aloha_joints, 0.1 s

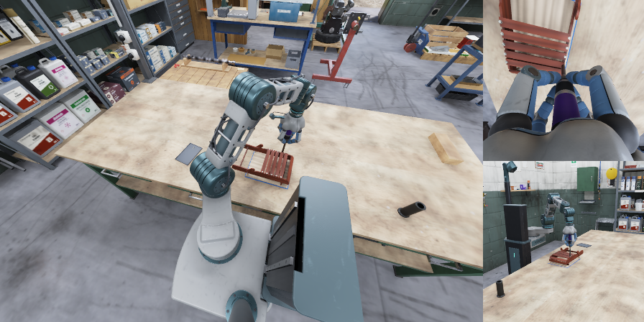R joints 68 56 30 86 -3 64 5, -116 -520 178, 2 -1 -100, -60 -80 0, 20, tips 0 -19 155, 19 0 156, 0 20 155, -19 0 154. Torso joints 572. Base. Head -75 54. Camera -41 92 775, 15 -57 -81, -97 -26 0
[1.187, 0.979, 0.527, 1.498, -0.045, 1.113, 0.090, 0.13, 0.000, -0.019, 0.155, 0.019, 0.000, 0.156, 0.000, 0.020, 0.155, -0.019, 0.000, 0.154, 0.572, 0.000, 0.000, 0.000, -1.310, 0.942]

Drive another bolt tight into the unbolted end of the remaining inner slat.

[1.186, 0.980, 0.528, 1.500, -0.044, 1.109, 0.090, 0.03, 0.001, 0.005, 0.141, -0.020, -0.005, 0.127, 0.004, -0.016, 0.129, 0.015, -0.005, 0.130, 0.572, 0.000, 0.000, 0.000, -1.309, 0.942]
